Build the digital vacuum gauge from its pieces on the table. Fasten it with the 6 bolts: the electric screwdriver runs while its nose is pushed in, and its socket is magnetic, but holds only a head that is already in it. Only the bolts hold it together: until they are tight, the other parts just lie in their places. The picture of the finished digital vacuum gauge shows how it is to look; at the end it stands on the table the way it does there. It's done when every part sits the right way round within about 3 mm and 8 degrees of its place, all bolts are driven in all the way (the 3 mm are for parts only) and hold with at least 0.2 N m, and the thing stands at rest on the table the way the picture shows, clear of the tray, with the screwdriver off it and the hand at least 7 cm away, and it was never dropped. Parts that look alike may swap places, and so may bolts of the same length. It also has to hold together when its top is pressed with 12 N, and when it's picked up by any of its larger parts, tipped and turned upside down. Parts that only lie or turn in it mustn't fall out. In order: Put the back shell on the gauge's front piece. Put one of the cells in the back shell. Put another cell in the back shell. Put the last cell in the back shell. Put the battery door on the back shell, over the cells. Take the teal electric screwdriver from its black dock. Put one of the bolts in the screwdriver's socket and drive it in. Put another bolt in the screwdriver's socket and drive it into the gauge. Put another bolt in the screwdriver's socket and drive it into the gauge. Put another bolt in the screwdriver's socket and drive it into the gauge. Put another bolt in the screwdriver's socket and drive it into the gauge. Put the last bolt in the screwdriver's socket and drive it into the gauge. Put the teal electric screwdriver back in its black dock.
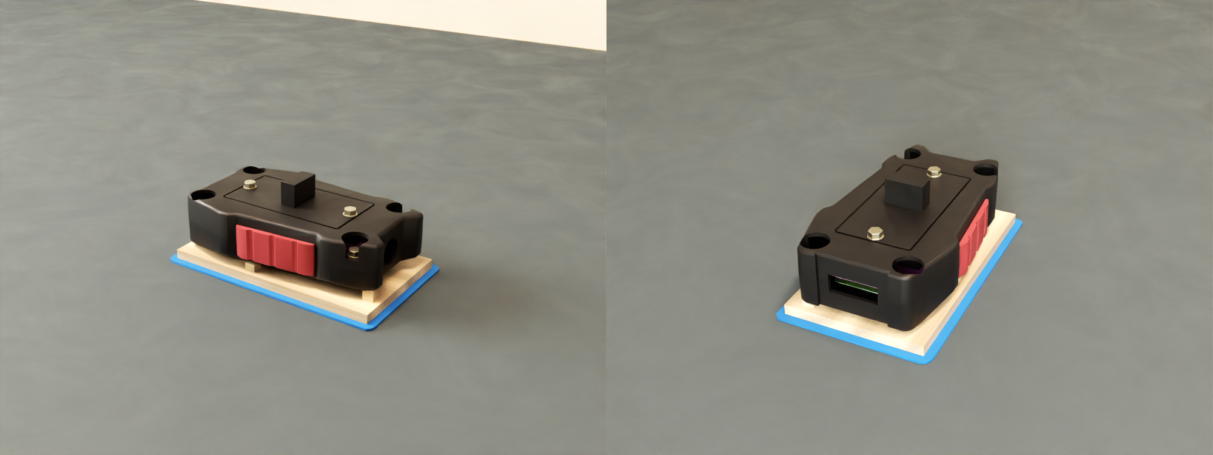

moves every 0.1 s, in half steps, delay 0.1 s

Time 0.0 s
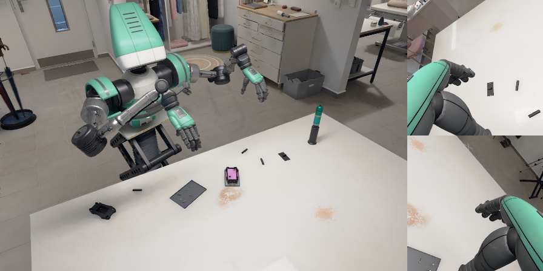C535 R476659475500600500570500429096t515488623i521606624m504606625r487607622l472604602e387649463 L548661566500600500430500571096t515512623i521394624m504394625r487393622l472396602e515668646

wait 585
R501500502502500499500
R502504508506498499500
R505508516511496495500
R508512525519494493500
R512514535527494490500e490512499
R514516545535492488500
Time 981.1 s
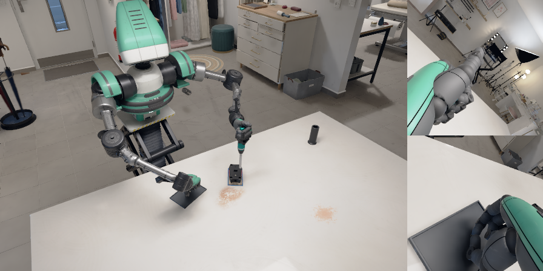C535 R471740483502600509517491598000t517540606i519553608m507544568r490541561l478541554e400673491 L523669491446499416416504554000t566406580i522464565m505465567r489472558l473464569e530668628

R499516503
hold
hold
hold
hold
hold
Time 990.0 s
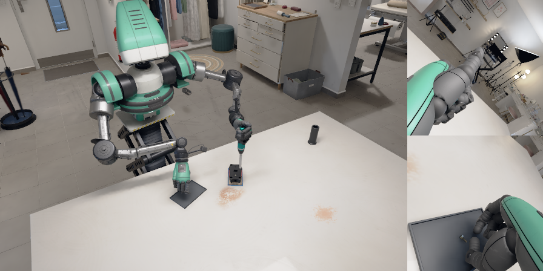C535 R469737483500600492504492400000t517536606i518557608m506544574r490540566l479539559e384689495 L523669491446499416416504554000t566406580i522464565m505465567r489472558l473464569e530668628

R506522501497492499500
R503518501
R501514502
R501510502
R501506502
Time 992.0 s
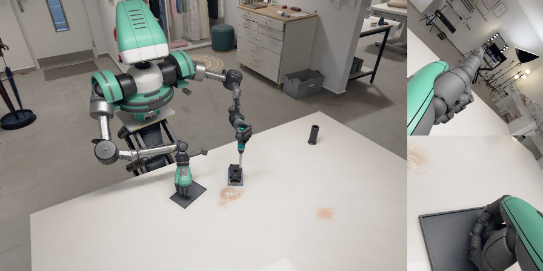C535 R470743483501600491508491401000t518540605i520553607m506544571r490540562l479539557e384689496 L523669491446499416416504554000t566406580i522464565m505465567r489472558l473464569e530668628

Rm500500497r500500497
Rm500500497l500500498
Rm500500497r500501497l500500498
Rm500500497l500501498
Rm500500497
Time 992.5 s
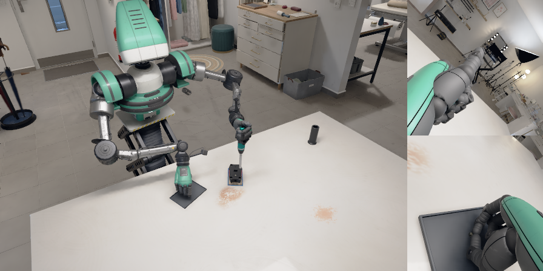C535 R470743483501600491508491401000t518540605i520553607m506544565r490540558l479539553e384689496 L523669491446499416416504554000t566406580i522464565m505465567r489472558l473464569e530668628

Rr500501499l500501499
Rm500501498l500501499
Rr500501499
Rr499501499l500501499
Rt501504499r499501499
R500492500t501503499i500496498r499501499
R500484500t501502499i500497498
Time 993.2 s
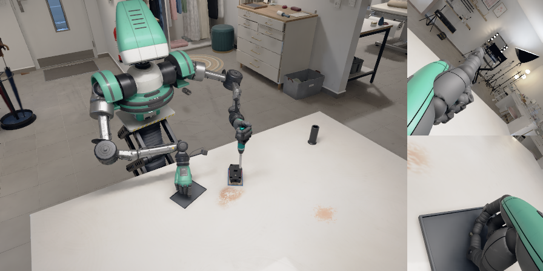C535 R470743483501600491508491401000t518540605i520553607m506545562r490542556l478542551e384689496 L523669491446499416416504554000t566406580i522464565m505465567r489472558l473464569e530668628

R499478498i500498499m500500501r500501501l500500501
R498478501t500501499i500498499m500500502r500500501
R500486500m500499502r500500502l501499502
R500494500m500499502
Rt500501500m500499502r500499502
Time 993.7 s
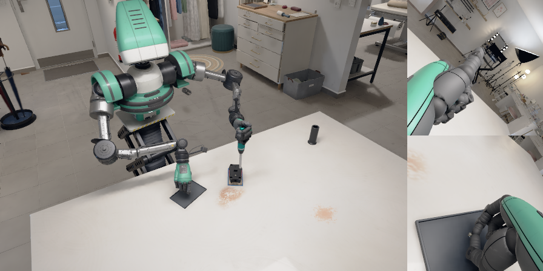C535 R470739483501600491508491401000t518540605i519553607m506544565r490542558l478541553e384688495 L523669491446499416416504554000t566406580i522464565m505465567r489472558l473464569e530668628

Rm500500502l500500501
Ri500499500
Rm500500501r500500501
Rt500502499m500500501l501500501
Ri500498499
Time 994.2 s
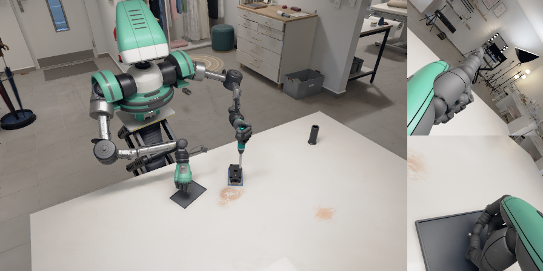C535 R470739483501600491508491401000t518540606i519553608m506544567r490541560l478541554e384688495 L523669491446499416416504554000t566406580i522464565m505465567r489472558l473464569e530668628

Rm500500501
hold
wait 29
Rt500502500
hold
hold
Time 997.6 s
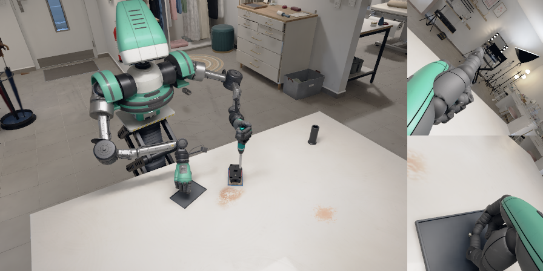C535 R470739483501600491508491401000t518540606i519553608m506544568r490542560l479541554e384688495 L523669491446499416416504554000t566406580i522464565m505465567r489472558l473464569e530668628

hold
hold
Rt500501499
hold
hold
hold
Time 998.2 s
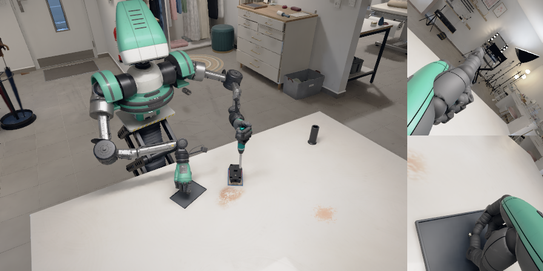C535 R470739483501600491508491401000t518540606i519553608m506544568r490542560l479541554e384688495 L523669491446499416416504554000t566406580i522464565m505465567r489472558l473464569e530668628

R500498500
R496490498501498497500 L501496502499500503500
R491478494501494494500 L504492500497502511500
R487468490500492488500 L506490499495504519500
R485464488497492483500 L510486496492504526500
R484472489496492479500 L511488495490504530500
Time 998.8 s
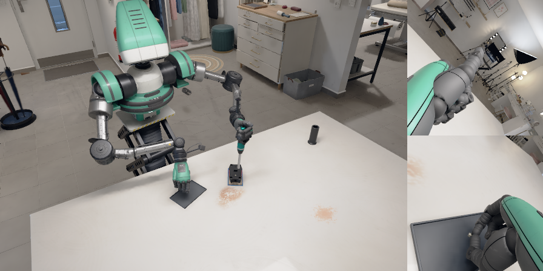C535 R469734481507599491511490401000t518540606i519553608m506544568r490542560l479541554e377686493 L524668491445492417417498555000t566406580i522464565m505465567r489472558l473464569e528673628

R485482491499494475500 L512490493490506530500r500497496
R486494492500496474500e446492496 L512496493491506531500
R487498494499496475500 L509500492489506532500
R487502494499496475500 L507506493489504532500i500498496
R488502496499498472500 L507512493489504532500
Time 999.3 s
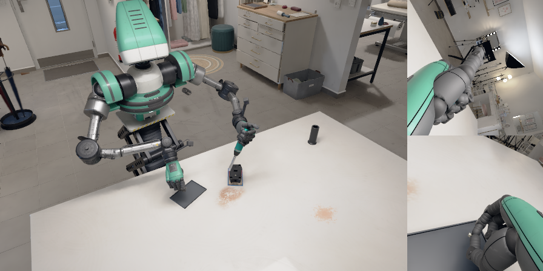C535 R467731479526596490514486402000t518540606i519553608m506544568r490542560l479541554e366685492 L527666489446471421422482560000t566406580i522464565m505465567r489472558l473464569e522685624

R490500495499498472500t500502499 L506516491491504531500
R489500493499496475500 L505524490491506531500
R489500493499496475500 L506528487489506532500
R489502493499498472500 L505534485489506532500
R490500495499498472500 L501536486489504532500
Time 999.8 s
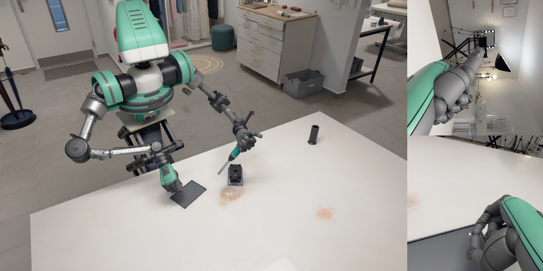C535 R465731477550586491513482402000t518540606i519553608m506544568r490542560l479541554e352684494 L529671487455447428434466567000t566406580i522464565m505465567r489472558l473464569e507703615

R492500495498498473500 L497534488489504532500
R492500495499498475500 L498534489490504530500
R491500496500498477500 L500532488492504526500i500498496
R492498495501498478500 L498526489495502519500
R493498497500500481500 L498516492497502514500
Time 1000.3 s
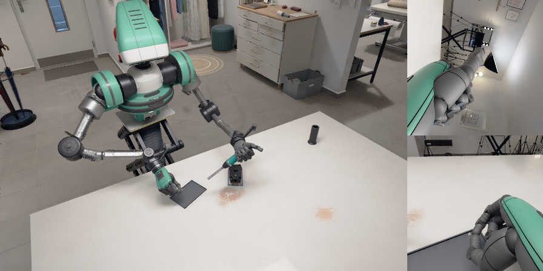C535 R463731476568573491510479403000t518540606i519553608m506544568r490542560l479541554e345684498 L530680484468431435446457572000t566406580i522464564m505465567r489472558l473464569e494710608

R494498499499500487500e490496504 L498506497498502508500
R497498499499500491500
L500498500
R498500501499500498500
hold
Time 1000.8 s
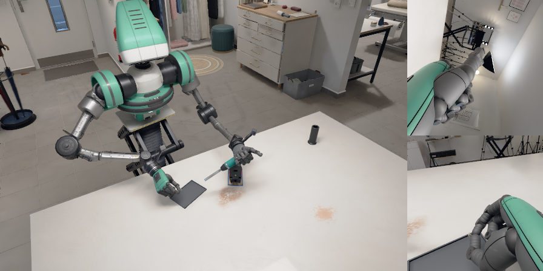C535 R463730475574567491508478403000t518540606i519553608m506544568r490542560l479541554e343683498 L530682483471429436449455573000t566406580i522464564m505465567r489472558l473464569e493710607

hold
hold
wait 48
R504498502 L500498500501498502500
R518496506499502498500 L502498499507496503500
R535496511496502498500 L502500496514492503500
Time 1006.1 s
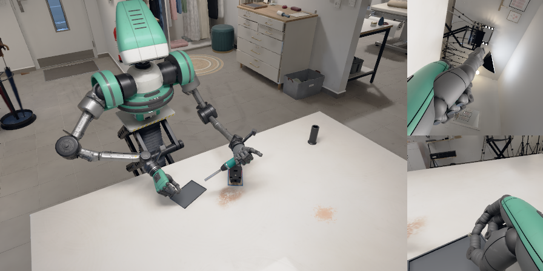C535 R463730475574567491508478403000t518540606i519553608m506544568r490542560l479541554e344684498 L530682483471429436448455573000t566406580i522464564m505465567r489472558l473464569e493710607

R553494514493504497500 L505502492521488504500
R563494518492506498500 L505504490525484506500
R566492516492506498500e568536503 L505504490528482507500
R562490516493506497500 L505506492529484508500
R552484512493504497500 L509508495526484508500
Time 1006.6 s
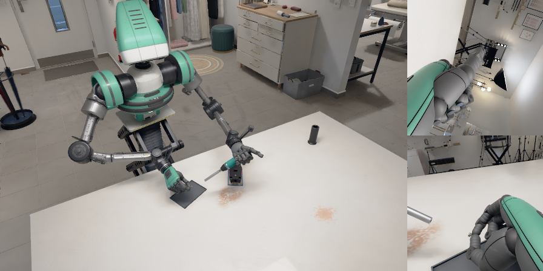C535 R478729479575564484504472404000t518540606i519553608m506544568r490542560l479541554e359693499 L531683480483442420443440556000t566405580i522464564m505465567r489472558l473464569e509701614

R542482512 L510510496522486505500i500498496
R532482506 L505506497517490504500r500498496
R521486504500502500500 L503502498511494503500
R509492504
L499496498503500501500i500498496
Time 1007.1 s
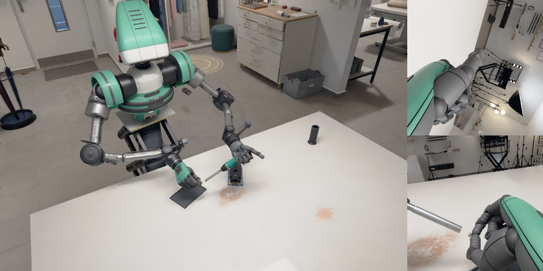C535 R487725481575563481502470405000t518540606i519553608m506544568r490542560l479541554e367696500 L534686479493454412440431541000t566405580i522465564m505466567r489472557l473464569e517692614

hold
R498498501
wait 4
R500500500
hold
hold
hold
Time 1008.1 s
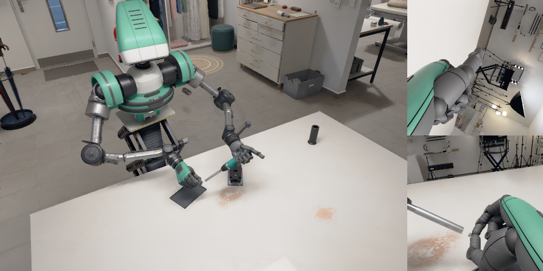C535 R487725481575563481502470405000t518540606i519553608m506544568r490542560l479541554e367696500 L534686479493454412440431541000t566405580i522465564m505466567r489472557l473464569e517692614

hold
hold
hold
hold
hold
hold
R498498501
hold
hold
hold
hold
R500500500
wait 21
R500498500
R502500496
R505498497
R506494499
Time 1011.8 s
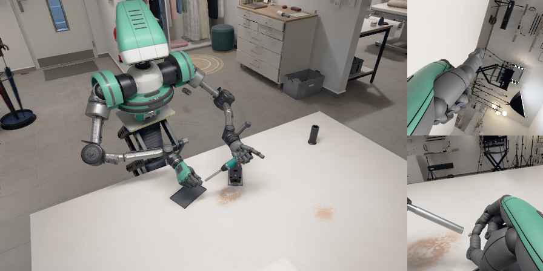C535 R487725480575563481502470405000t518540606i519553608m506544568r490542560l479541554e367696500 L534686479493454412440431541000t566405580i522465564m505466567r489472557l473464569e517692614

R506492501
R506494501e506494494
R504496502
R503496501
R501498502
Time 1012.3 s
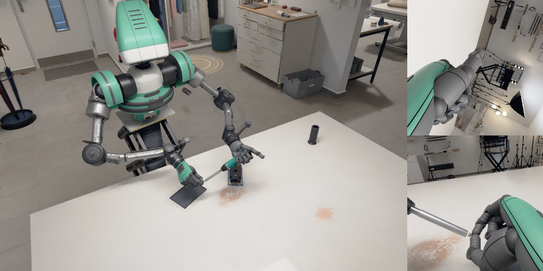C535 R489724481575563481502470405000t518540606i519553608m506544568r490542560l479541554e369695500 L534686479493454412440431541000t566405580i522465564m505466567r489472557l473464569e517692614

hold
hold
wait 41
Rt500503499i500497499
R501500502506496501500i501497498m500500499
R504500502511492503500t501504498i501496498m500500498r500500499l500500499
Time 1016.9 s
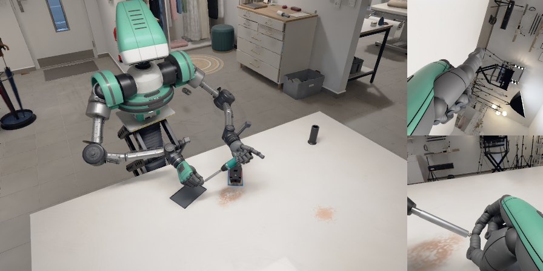C535 R489724481575564483503471404000t517540606i519553608m506544567r490542560l479541554e368695499 L534686479493454412440431541000t566405580i522465564m505466567r489472557l473464569e517692614

R503498501510492501500r500501498l500500498
R501496502m500501498
Rt500504498
R500498500r500500499
R500498500 L498498501501500502500
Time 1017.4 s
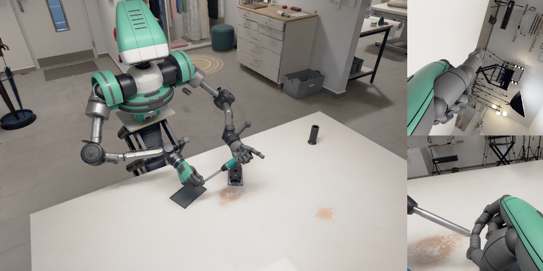C535 R489724481575565488506476403000t517540606i519552608m506545565r490542558l479541552e368694499 L534686479493454412440431541000t566405580i522465564m505466567r489472557l473464569e517692614

Rl500501500
Rt501504498
L500498500
hold
R501500502
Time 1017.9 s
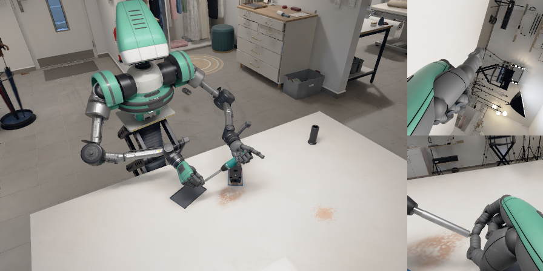C535 R489724481575565488506476403000t517540606i519552608m506545565r490542558l478541552e368694499 L534686479493454411440431541000t566405580i522465564m505466567r489472557l473464569e517692614

hold
R502502499
hold
R500498500
hold
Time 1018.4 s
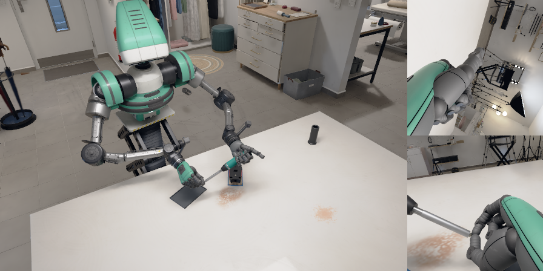C535 R490724481575565488506476403000t517540606i519552608m506545565r490542558l478541552e368694499 L534686479493454411440431541000t566405580i522465564m505466567r489472557l473464569e517692614

hold
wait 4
R496500500
R493502500
R490504499
R489504497
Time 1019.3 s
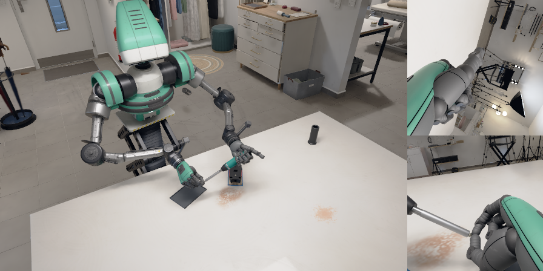C535 R489724481575565488506476403000t517540606i519552608m506545565r490542558l478541552e367694499 L534686479493454411441431541000t566405580i522465564m505466567r489472557l473464569e517692614

R488504496
R489506497
R493504500
R497502499
R500500500
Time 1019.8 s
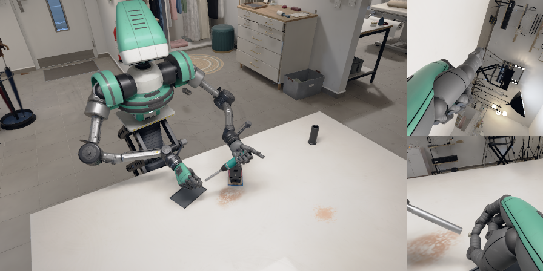C535 R487726480575565488506476403000t517540606i519552608m506545565r490542558l478541552e365694499 L534686479493454411441431541000t566405580i522465564m505466567r489472557l473464569e517692614

hold
hold
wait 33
Rt502504498
hold
hold
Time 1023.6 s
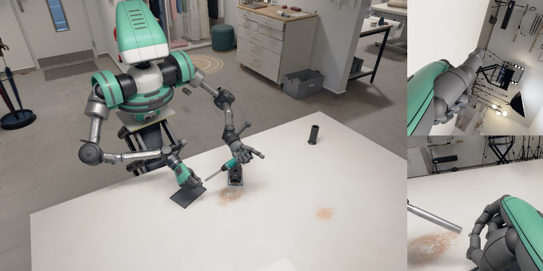C535 R487726480575565488506476403000t518540606i519552608m506545565r490542558l478541552e365694499 L534686479493454411441431541000t566405580i522465564m505466567r489472557l473464569e517692614

hold
R498498501501500502500
R501496502504502502500
R505494504507502503500
R508494505508502505500
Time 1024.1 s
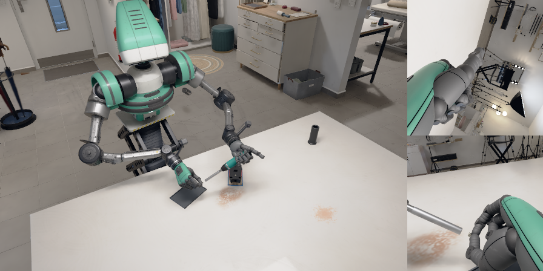C535 R487725480574566490506478403000t518540606i519552608m506545565r490542558l478541552e366694499 L534686479493454411441431541000t566405580i522465564m505466567r489472557l473464569e517692614

R508492505509500506500
R507490503507500503500
R506492501
R503496501t500504498
R501496502
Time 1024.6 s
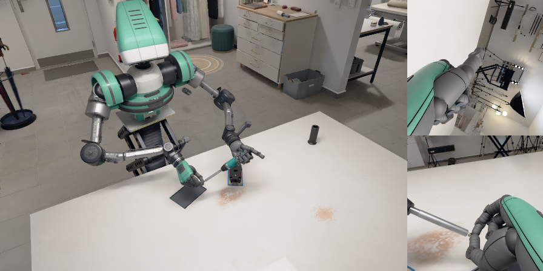C535 R489724481573568492506483402000t518540606i519552608m506545565r490542558l478541552e368693498 L534686479493454411441431541000t566405580i522465564m505466567r489472557l473464569e517692614

hold
hold
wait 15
Rt500504497
hold
hold
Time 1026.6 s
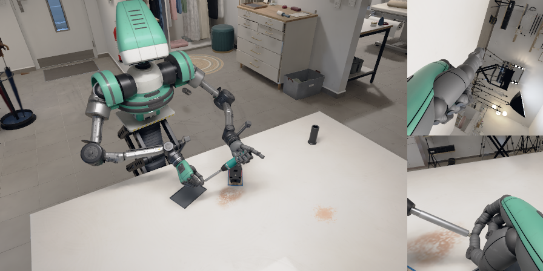C535 R489724481573568492506483402000t518540606i519552608m506545565r490542558l478541552e368693498 L534686479493454411441431541000t566405580i522465564m505466567r489472557l473464569e517692614

hold
hold
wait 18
Ri500497498
hold
hold
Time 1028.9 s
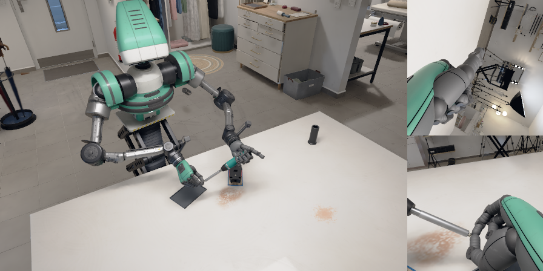C535 R489724481573568492506483402000t518540606i519552608m506545565r490542558l478541552e368693498 L534686479493454411441431541000t566405580i522465564m505466567r489472557l473464569e517692614

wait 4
R501500502498502501500
R503500501493506500500e511504503
R504500502489506497500
R501498502
R498498501497502499500
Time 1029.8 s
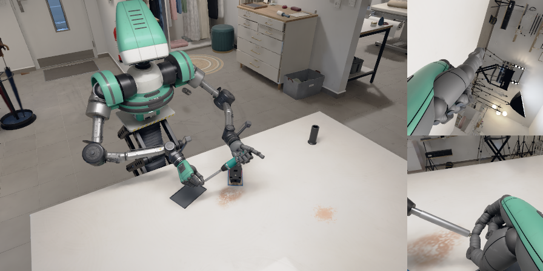C535 R489724481573567487503478403000t518540606i519552608m506545565r490542558l478541552e370694499 L534686479493454411441431541000t566405580i522465564m505466567r489472557l473464569e517692614

hold
R499498503
hold
R501500502
hold
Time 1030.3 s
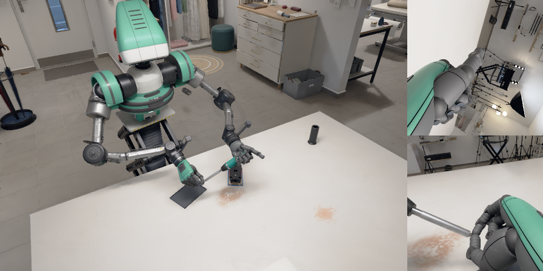C535 R489724481573567486502477403000t518540606i519552608m506545565r490542558l478541552e370695499 L534686479493454411441431541000t566405580i522465564m505466567r489472557l473464569e517691614

R502500499
hold
hold
R500496500
R498496501
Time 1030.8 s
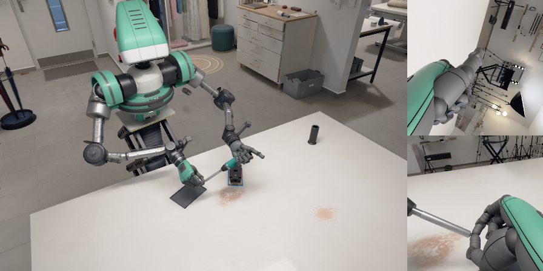C535 R490724481573567486502477403000t518540606i519552608m506545565r490542558l478541552e370695499 L534686479493454411440431541000t566405580i522465564m505466567r489472557l473464569e517692614

R498498504
hold
hold
R500498500
hold
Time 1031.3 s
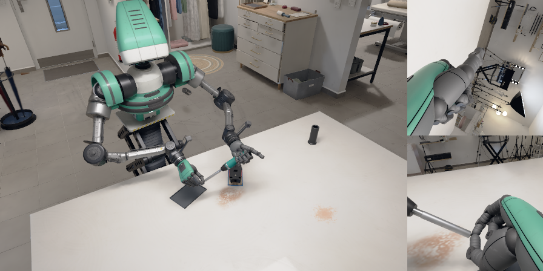C535 R489724482573567486502477403000t518540606i519552608m506545565r490542558l478541552e370695499 L534686479493454411441431541000t566405580i522465564m505466567r489472557l473464569e517691614

R500500500
R497502499
R492504498
R489504497
R487504498
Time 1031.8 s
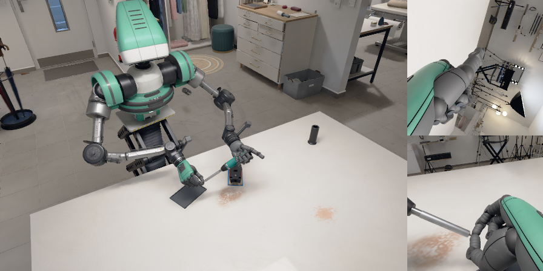C535 R488724481573567486502477403000t518540606i519553608m506545565r490542558l478541552e369695499 L534686479493454411441431541000t566405580i522465564m505466567r489472557l473464569e517692614

R489506497
R492504498
R496502500t500502499i501497498
hold
hold
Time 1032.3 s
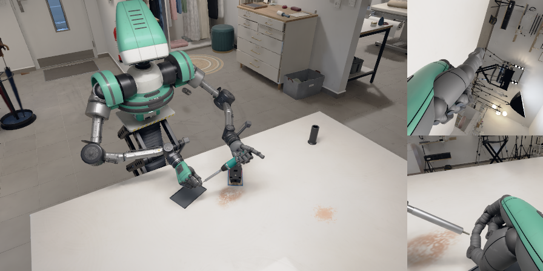C535 R487725481573567486502477403000t518541605i520551607m506545565r490542558l478541552e367695499 L534686479493454411441431541000t566405580i522465564m505466567r489472557l473464569e517692614

R500500500
hold
hold
hold
hold
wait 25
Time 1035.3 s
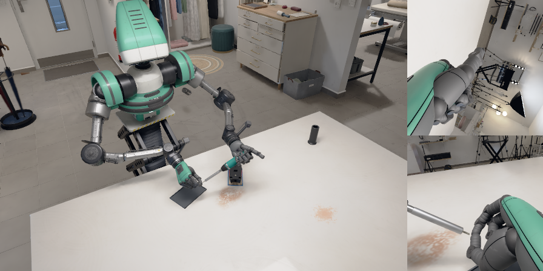C535 R487726481573567486502477403000t518541605i520551607m506545565r490542558l478541552e367695499 L534686479493454411441431541000t566405580i522465564m505466567r489472557l473464569e517692614

hold
hold
hold
hold
hold
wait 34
